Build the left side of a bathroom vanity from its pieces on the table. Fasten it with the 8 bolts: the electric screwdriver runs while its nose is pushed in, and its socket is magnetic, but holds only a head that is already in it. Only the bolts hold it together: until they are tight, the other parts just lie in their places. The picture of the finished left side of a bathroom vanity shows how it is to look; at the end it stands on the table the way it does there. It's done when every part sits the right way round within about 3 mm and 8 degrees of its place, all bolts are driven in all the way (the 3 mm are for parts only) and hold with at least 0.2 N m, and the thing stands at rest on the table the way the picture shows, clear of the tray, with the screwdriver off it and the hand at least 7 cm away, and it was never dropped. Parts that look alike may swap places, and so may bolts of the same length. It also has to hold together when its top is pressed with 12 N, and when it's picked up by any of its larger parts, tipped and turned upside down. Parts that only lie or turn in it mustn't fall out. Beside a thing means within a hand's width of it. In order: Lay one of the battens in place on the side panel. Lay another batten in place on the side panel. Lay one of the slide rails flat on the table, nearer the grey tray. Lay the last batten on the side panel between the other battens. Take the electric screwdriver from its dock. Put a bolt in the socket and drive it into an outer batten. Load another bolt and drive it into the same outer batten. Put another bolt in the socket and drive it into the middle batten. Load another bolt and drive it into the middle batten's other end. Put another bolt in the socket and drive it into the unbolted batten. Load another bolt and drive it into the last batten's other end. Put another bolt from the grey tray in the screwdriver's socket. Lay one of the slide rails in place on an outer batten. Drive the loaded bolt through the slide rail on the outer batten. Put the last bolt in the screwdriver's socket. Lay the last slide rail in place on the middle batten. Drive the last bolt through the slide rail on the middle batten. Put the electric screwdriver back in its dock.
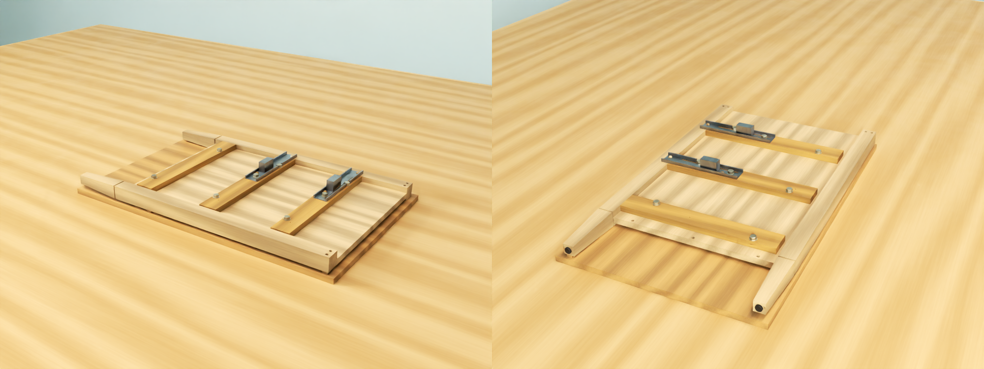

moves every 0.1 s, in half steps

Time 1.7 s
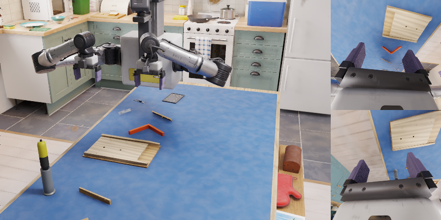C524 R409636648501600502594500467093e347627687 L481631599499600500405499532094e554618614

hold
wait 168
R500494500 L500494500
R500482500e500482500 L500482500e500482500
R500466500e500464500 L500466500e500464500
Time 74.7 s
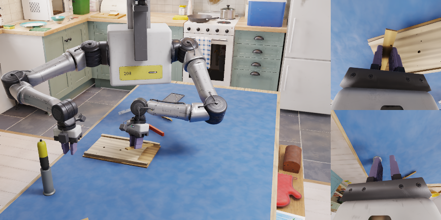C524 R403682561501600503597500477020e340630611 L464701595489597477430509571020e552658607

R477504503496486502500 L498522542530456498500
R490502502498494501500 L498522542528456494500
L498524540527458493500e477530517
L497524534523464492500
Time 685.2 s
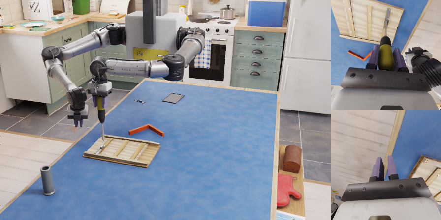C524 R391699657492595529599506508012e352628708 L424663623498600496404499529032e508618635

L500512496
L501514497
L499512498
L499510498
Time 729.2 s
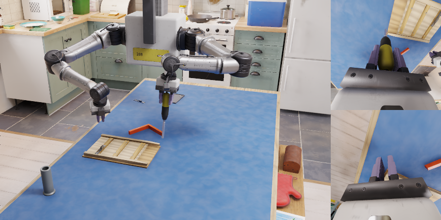C524 R415699670491595530596500528012e357632703 L499657617491599494404494529032e584616639

L554492488503500488500
L534494492501500493500
L516496497
hold
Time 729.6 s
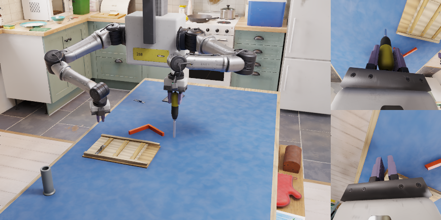C524 R415698670491595530596500528012e357632703 L508656615497600495404499529032e589614642

hold
hold
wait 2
B497500500
B490500500
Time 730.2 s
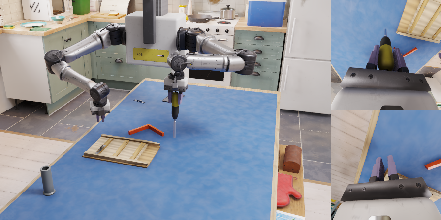C524 R416698670491595530596500528012e357632703 L508656616497600495404499529032e589614642

B482500500
B474499500
B466499500
B459500500
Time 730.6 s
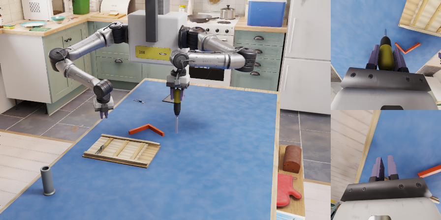C524 R419698682491595530596500528012e360632714 L512656628497600495404499529032e592614652

B453500499
B448500499
B443500500
B438500500
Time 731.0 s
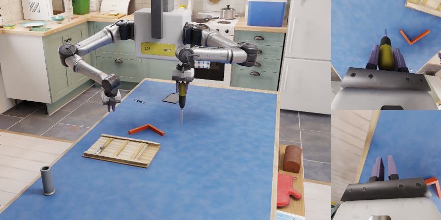C524 R426698705491595530596500528012e367632735 L519656650497600495404499529032e599614674

B434500500
B432500499
B430499499
R499500498 B429499499
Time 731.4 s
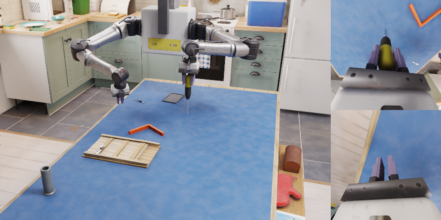C524 R436698734491595530596500528012e376632764 L528656679497600495404499529032e608614702

B430500500
B431500500
B433500500
B436500499
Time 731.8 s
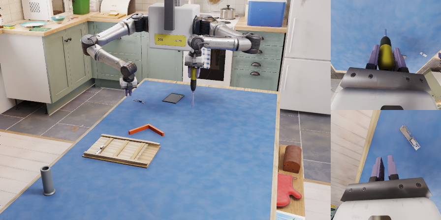C524 R444699759491595530596500528012e386632793 L536656705497600495404499530032e617614731

B440499499
B445499500
B450500500
B456500500
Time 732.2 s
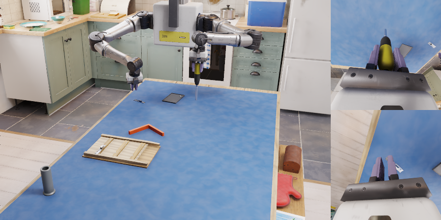C524 R451699783491595530596500528012e393632816 L544656728497600495405499530032e624614754

B463500500
B470500500
B477499500
B485499500
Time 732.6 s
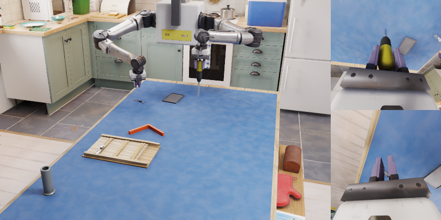C524 R456699797491595530596500528012e397632830 L548656742497600495405499530032e629614767

hold
hold
hold
hold
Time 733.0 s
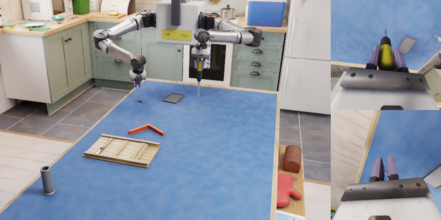C524 R456698797491595530596500528012e398632831 L548656742497600495405499530032e629614769

hold
hold
hold
hold
hold
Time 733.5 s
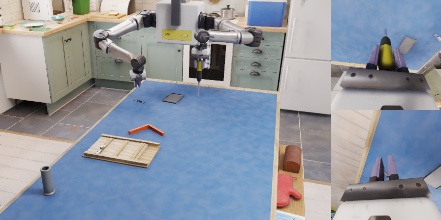C524 R456699798491595530596500528012e398632831 L548656743497600495405499530032e629614769

hold
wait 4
R508500499
R523502497
R544502492
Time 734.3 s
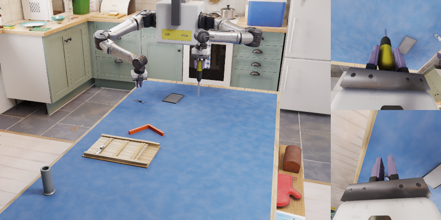C524 R459699797491595530596500528012e399632830 L548656743497600495405499530032e629614769

R571504487
R591504485
R602506484
R607506485
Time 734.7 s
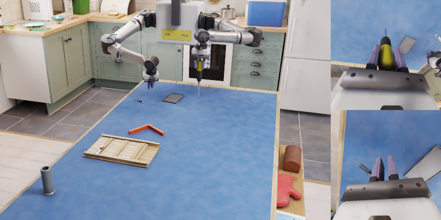C524 R476700794491595530596500528012e411637819 L548656743497600495405499530032e629614769

R607504485
R607504485
R604506484
R604506484
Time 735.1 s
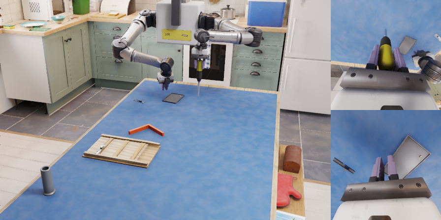C524 R502701790491595530596500527012e430641808 L548656743497600495405499530032e629614769

R605506481
R601506481
R590504486
R570502490
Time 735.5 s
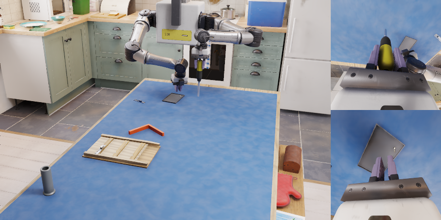C524 R523702787491595530596500528012e450644802 L548656743497600495405499530032e629614769

R547502493
R526502495
R512502497
R502500499
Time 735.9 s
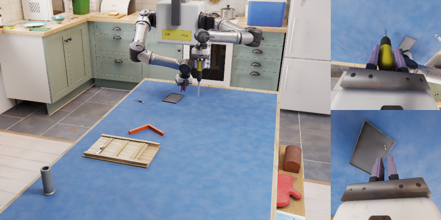C524 R529703786491595530596500527012e457644800 L548656743497600495405499530032e629614769

R498500501500498500500
hold
hold
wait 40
R501502502
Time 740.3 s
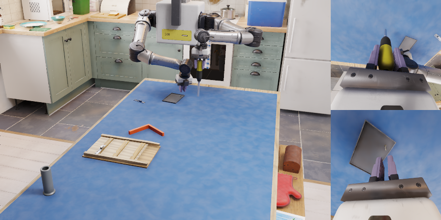C524 R528703786491595530596500528012e457644800 L548656743497600495405499530032e629614769

R498508512500502500500
R495516524
R489526540500504500500
R488534549500504500500
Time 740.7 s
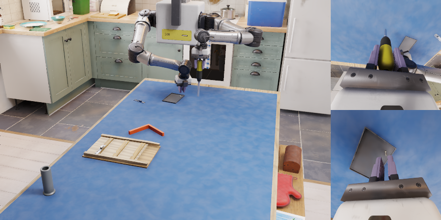C524 R527706791491595530596500527012e455647802 L548656743497600495405499530032e629614769

R489536540500504500500
R493534525
R496526511
R498520501
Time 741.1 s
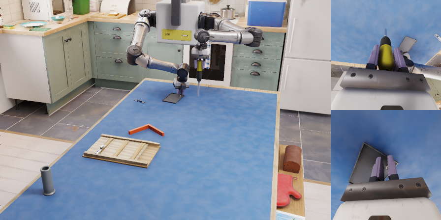C524 R525713797492595530597501525012e452651805 L548656743497600495405499530032e629614769

R499510498
hold
R500502500
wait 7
R500502500500500500487
hold
hold
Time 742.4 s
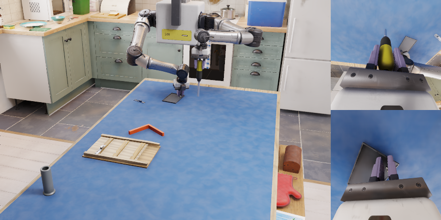C524 R525714797492595530597500525012e453651805 L548656743497600495405499530032e629614769

hold
hold
hold
hold
R496500502
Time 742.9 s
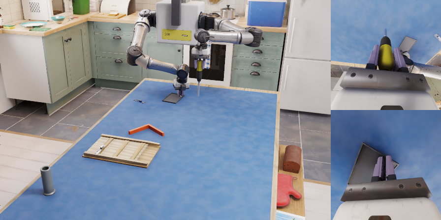C524 R525714797492595530597500525006e453651805 L548656743497600495405499530032e629614769

R494500502
R490498502
R488498503
R488498503
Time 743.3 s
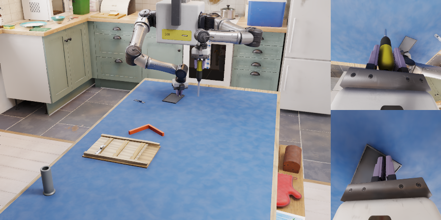C524 R523714798492595530597500525006e451651805 L548656743497600495405499530032e629614769

R491500504
R494500502
R496500502
hold
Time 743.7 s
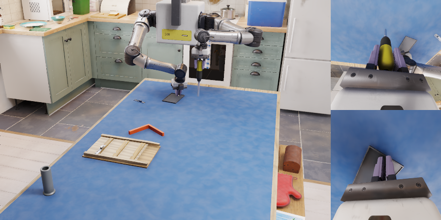C524 R522714799492595530597500525006e449651806 L548656743497600495405499530032e629614769

R499500498500500500514
R499500498500500500507
hold
hold
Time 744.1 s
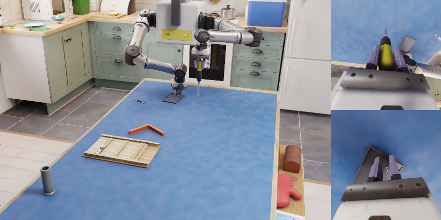C524 R522714799492595530597500525020e449651806 L548656743497600495405499530032e629614769

hold
hold
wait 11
R500498500
R500490500
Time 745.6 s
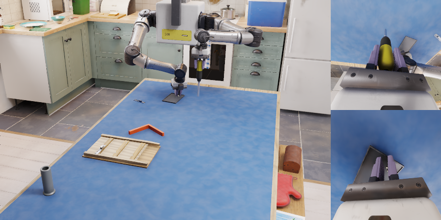C524 R522714799492595530597500525013e449651806 L548656743497600495405499530032e629614769

R502480499497500499500
R502474490485500496500
R505472481471500493500
R507472475460500489500
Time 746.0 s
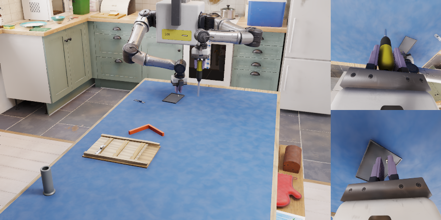C524 R523708796496599515597500525013e447648804 L548656743497600495405499530032e629614769

R510474472457500486500
R508478473460500489500
R508484477466500491500
R506488482475500493500
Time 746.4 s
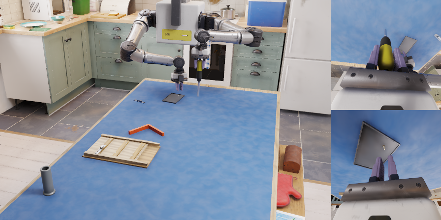C524 R524704791504599487597500525013e443644804 L548656743497600495405499530032e629614769

R502492488485500496500
R499496494492500497500
hold
hold
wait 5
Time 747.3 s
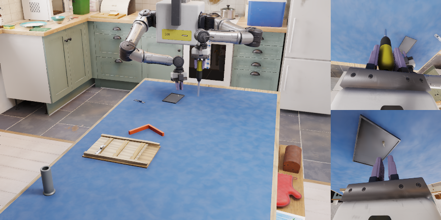C524 R524703790506598482597499525013e442644804 L548656743497600495405499530032e629614769

hold
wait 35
R500510500
R499526498500502500500e504520509
R501540497500504500500
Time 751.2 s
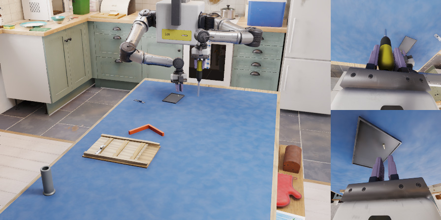C524 R524706790505598482597499524013e442646805 L548656743497600495405499530032e629614769

R502546499
R500542500498502501500
R498530501
R500516500
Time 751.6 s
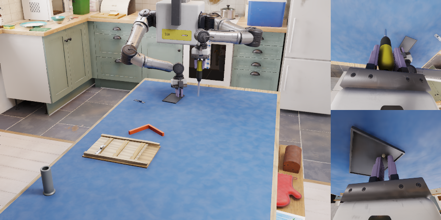C524 R524715790505598481597500523013e443651807 L548656743497600495405499530032e629614769

R500506500
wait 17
R500504500500500500487
hold
hold
hold
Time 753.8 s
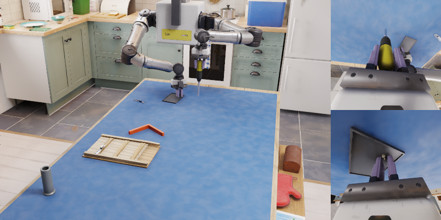C524 R524715790505598482597499523012e443651807 L548656743497600495405499530032e629614769

hold
hold
R497496499
R497482499
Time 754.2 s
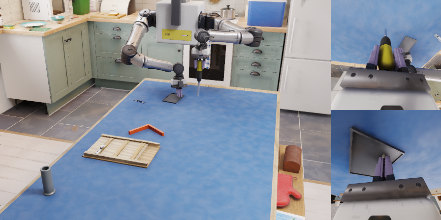C524 R524714790505598482597500523001e443651807 L548656743497600495405499530032e629614769

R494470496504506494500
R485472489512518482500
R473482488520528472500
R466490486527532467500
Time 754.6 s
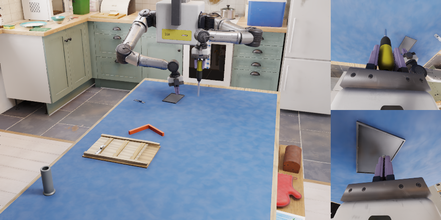C524 R520709788518598491598483507001e436650810 L548656743497600495405499530032e629614769

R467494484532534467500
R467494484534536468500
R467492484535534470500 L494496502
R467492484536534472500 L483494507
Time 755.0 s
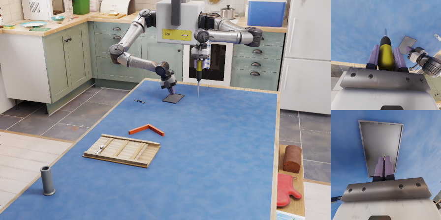C524 R513707784540591508589463474002e424653818 L547656743497600495405499530032e629614768

R466492482538534473500 L464492518
R464492483541532474500 L443488529
R464492483542530476500 L423484538
R465492485543528477500 L413482542
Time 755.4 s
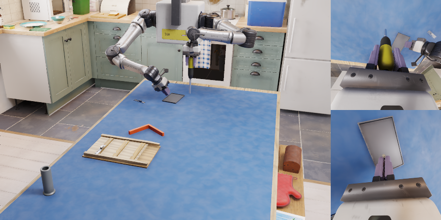C524 R505705780561576522571460442001e419656824 L534653750497600495405499530032e619614764

R464490483546526480500 L410480545
R464488483549524481500 L410480545
R466488482549522481500 L410480545e409486476
R466490482551520482500 L410480545
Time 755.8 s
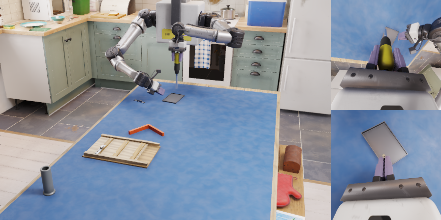C524 R497703776576556534554477419001e419659827 L514649760497600495405499530032e600613757

R469490483549516483500 L410480545
R470490487542514486500 L410480545
R476494491534510492500 L417484540
R483496492524506494500 L428492535
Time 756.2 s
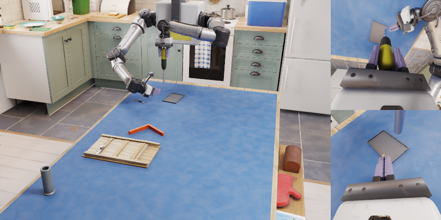C524 R491701773583537541544499410001e421661826 L495646769497600496405499530032e579611755

R491496495514502496500 L447502525
R497498497 L473512514
R499500498502500499500 L492516506
hold
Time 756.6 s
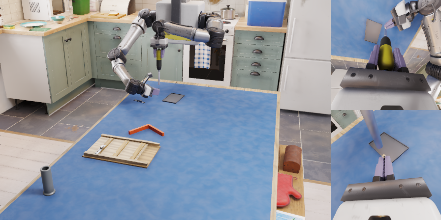C524 R490701773584534542544502410001e422661825 L490648772497600496404499530032e571612756

L499500498
L499498498
R500500500
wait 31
L500502500
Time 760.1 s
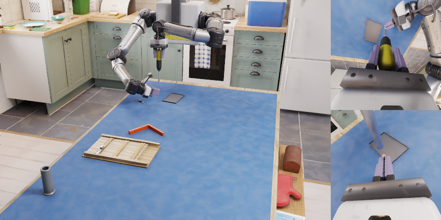C524 R490701773584534542544502410001e422661826 L490649772497600496405499530032e571612756

L499510498
L501516497e502502499
Re498504501 L502518499
L500514500
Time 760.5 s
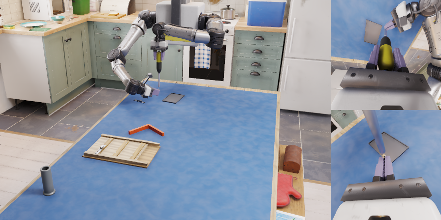C524 R490701773584534542544502410001e422662826 L490652772497600496405499530032e572613756

L497510499
L500512500
L500506500
hold
